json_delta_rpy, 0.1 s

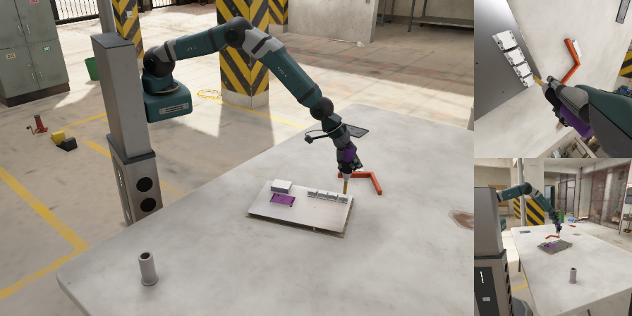R 468 -618 147, -11 -84 -53, 75 28 -59, 0, tips 71 93 77, 22 47 85, 4 41 72. Base. Camera -382 -1406 815, 41 78 -48, 87 -49 -4

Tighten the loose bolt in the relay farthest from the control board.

{"arm": {"index": {"index_x": 0.0, "index_y": -1.0, "index_z": -0.3}}}
